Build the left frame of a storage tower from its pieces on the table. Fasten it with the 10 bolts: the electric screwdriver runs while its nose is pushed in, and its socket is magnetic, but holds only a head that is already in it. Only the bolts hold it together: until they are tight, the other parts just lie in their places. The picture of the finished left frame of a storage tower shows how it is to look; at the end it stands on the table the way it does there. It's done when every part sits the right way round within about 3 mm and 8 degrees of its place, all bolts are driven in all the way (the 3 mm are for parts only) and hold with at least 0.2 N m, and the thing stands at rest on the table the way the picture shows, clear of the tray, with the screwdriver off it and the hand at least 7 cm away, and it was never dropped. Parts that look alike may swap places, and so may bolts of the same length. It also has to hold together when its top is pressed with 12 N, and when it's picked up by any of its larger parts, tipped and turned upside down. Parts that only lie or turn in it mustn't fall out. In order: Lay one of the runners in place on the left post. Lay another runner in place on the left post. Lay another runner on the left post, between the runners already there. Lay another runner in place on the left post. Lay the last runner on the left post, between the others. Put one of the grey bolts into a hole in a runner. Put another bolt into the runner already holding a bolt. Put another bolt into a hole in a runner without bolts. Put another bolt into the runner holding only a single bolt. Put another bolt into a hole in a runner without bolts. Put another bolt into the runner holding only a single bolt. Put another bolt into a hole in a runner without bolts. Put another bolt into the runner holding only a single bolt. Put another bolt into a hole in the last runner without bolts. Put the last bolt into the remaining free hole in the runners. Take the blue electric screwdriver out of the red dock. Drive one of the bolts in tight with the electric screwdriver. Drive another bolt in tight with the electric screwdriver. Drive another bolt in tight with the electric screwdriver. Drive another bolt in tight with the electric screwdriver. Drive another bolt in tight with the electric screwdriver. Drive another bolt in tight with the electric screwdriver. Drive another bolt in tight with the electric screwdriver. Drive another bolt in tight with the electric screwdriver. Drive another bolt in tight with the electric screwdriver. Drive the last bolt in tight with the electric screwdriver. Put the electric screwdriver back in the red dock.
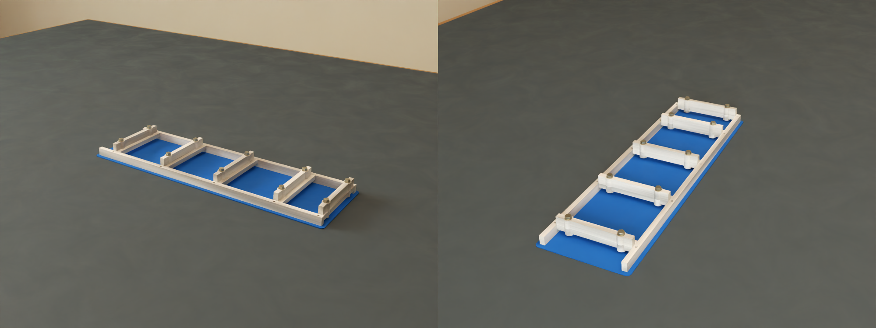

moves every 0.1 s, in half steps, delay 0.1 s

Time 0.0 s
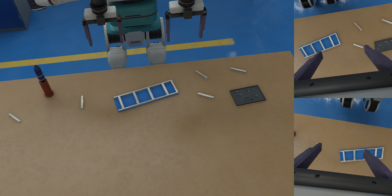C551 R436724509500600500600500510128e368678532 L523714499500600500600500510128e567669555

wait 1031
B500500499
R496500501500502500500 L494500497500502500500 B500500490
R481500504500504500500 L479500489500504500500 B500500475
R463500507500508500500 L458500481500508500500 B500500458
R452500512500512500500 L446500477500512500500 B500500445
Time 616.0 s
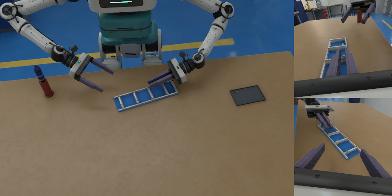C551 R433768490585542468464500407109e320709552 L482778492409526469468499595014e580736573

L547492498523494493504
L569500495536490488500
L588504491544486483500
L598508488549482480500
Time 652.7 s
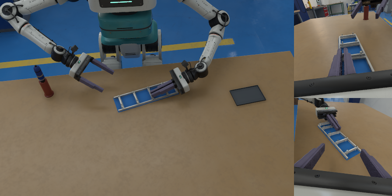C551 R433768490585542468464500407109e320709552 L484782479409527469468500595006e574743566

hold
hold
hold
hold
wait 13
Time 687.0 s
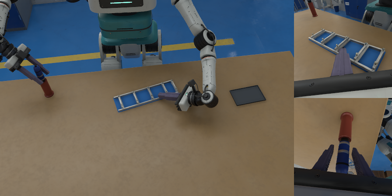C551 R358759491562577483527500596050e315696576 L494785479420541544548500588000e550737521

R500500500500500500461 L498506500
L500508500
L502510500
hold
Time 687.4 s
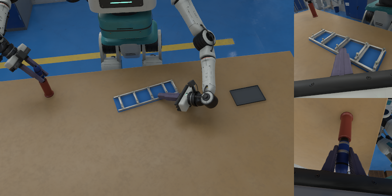C551 R358759491562577483527500596030e315696576 L494785479420540544548500588000e549737521

hold
hold
hold
hold
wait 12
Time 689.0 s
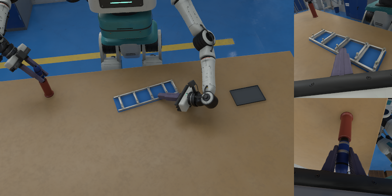C551 R358759491562577483527500596030e315696576 L494785479420540544548500588000e549737521

hold
hold
hold
hold
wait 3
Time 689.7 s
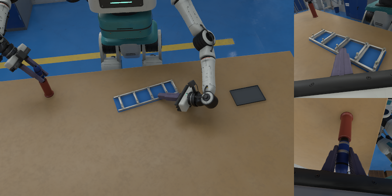C551 R358759491562577483527500596030e315696576 L494785479420540544548500588000e549737521

hold
hold
hold
hold
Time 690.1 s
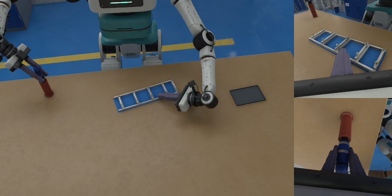C551 R358759491562577483527500596030e315696576 L494785479420540544548500588000e549737521

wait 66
R500498500
R500488500
R500470500
R504440500
R508418501
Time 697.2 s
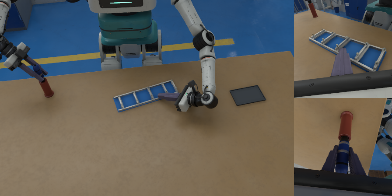C551 R358756491562577483527500596030e315696577 L494785479420540544548500588000e549737521

R506412501
R502414498
R500424496
R502438496
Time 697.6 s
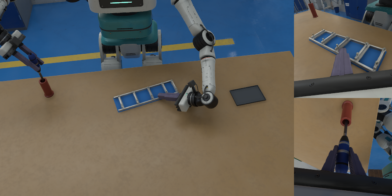C551 R359738491561577483527500596030e315695577 L494785479420540544548500588000e549737521

R508460497500498498500
R521482497500496500500
R543500493500492500500
R567508492500486502500
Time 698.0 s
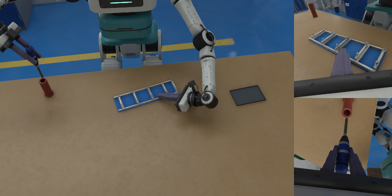C551 R361729491562577484525500597030e315695574 L494785479420540544548500588000e549737521

R586516491500482502500
R596518490500482502500
R600520492500482502500
R600518492500480502500e514502437
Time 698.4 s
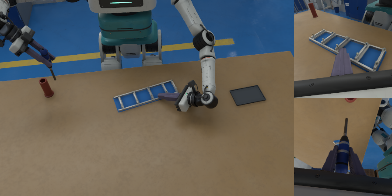C551 R381733488562578493512500599030e317697561 L494785479420540544548500588000e549737521

R602518493500480500500 Le500502500
R602518491500480500500e526504425
R604518491500480500500 Le502504502
R604518493500480500500e538504420
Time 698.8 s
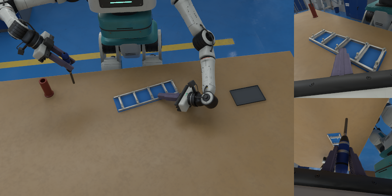C551 R404737486562579503496500600030e323698543 L494785479420540544548500588000e549737521

R602520493500480498500
R598516488498480498500
R602520489500482498500
R602518489500482498500
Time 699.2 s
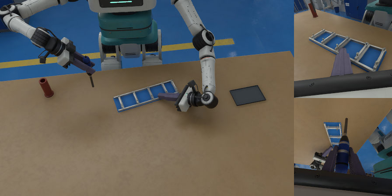C551 R424741485561578512482500598030e331699530 L494785479420540544548500588000e549737521

R596516488500482498500
R582516488498484498500e563504445
R558520491498490498500 Le504504500
R535520494500494498500
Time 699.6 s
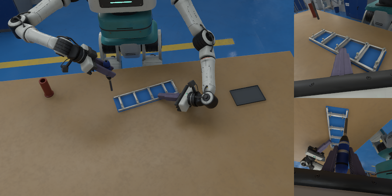C551 R445745482559578521468499595030e346702514 L494785479420540544548501588000e549738521

R516524498
R506528499
R500518498498500500500 L502510502
R498512500
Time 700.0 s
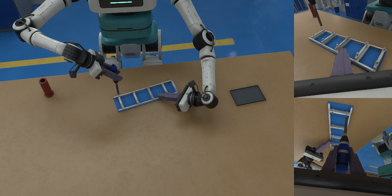C551 R450751481560577522466499594030e350703512 L494785479420540544548500588000e549737521

R500508500
hold
hold
hold
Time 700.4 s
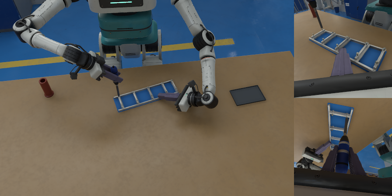C551 R450753481560577522465500594030e350704512 L494785479420540544548501588000e549737521

hold
hold
R498500498
hold
R500500500
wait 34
R500500498
R500502498
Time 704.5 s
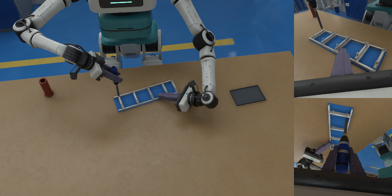C551 R450753481560577522466500594030e350704512 L494785479420540544548501588000e549737521

R500502498
R498504498
hold
hold
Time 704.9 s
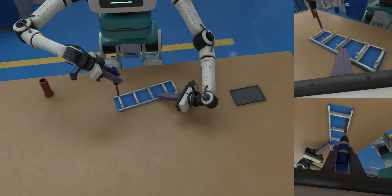C551 R449754481560577522465500594030e350704512 L494785479420540544548501588000e549737521

hold
R500500500
R502500500
R502502498
R502502500
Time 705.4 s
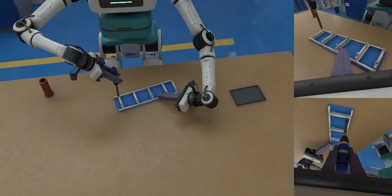C551 R449754481560577522466500594030e350705512 L494785479420540544548501588000e549737521

hold
hold
R498502500
hold
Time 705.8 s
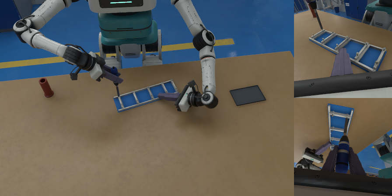C551 R450754481559577522465500594030e350704512 L494785479420540544548501588000e549737521

R498502498
hold
hold
R500504500
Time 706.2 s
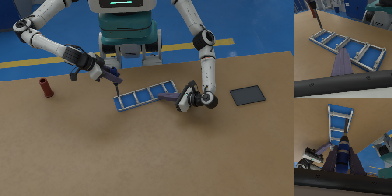C551 R449754481560577522465500594030e350705512 L494785479419540544548501588000e549737521

hold
R500506500
hold
hold
R500504500
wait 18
R500502500
R498500500
R498498500
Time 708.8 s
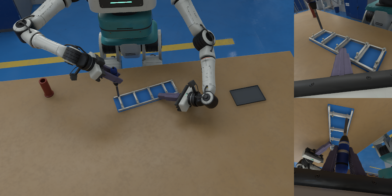C551 R449754481560577522466500594030e350705512 L494785479420540544548501588000e549737521

R500496500
hold
hold
hold
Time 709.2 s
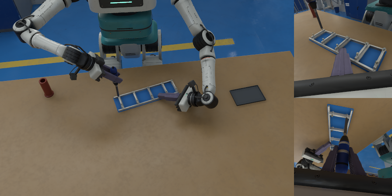C551 R449753481559577522465500594030e350704512 L494785479420540544548501588000e549737521

hold
R500500498
hold
R502502498
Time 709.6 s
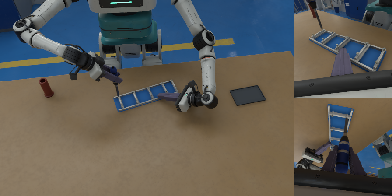C551 R449753481559577522465500594030e350704512 L494785479420540544548501588000e549737521

hold
hold
R500500502
R500502502
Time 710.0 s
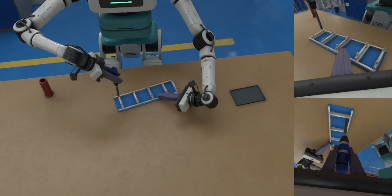C551 R449754481560577522465500594030e350705512 L494785479420540544548501588000e549737521

hold
hold
R498500498
R499502496
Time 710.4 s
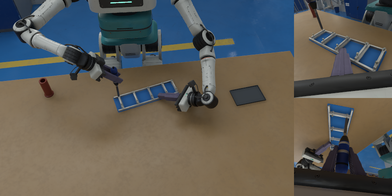C551 R450754481560577522465500594030e350705512 L494785479420540544548501588000e549737521

R500504498
hold
hold
hold
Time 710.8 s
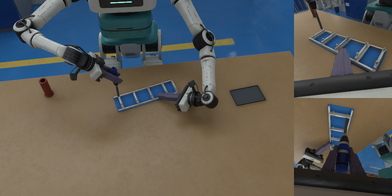C551 R449754481560577522466500594030e350705512 L494785479420540544548501588000e549737521

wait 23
R500504498
R500502498
R500500498
R500498498
R500498500
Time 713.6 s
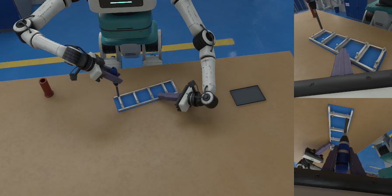C551 R449754481560577522466500594030e350705512 L494785479420540544548501588000e549737521

R500498502
hold
hold
hold
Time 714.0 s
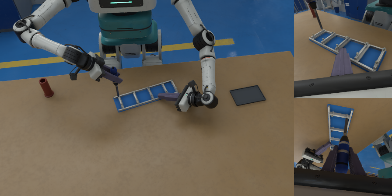C551 R449753481559577522465500594030e350705512 L494785479420540544548501588000e549737521

hold
R500500498
R500502498
hold
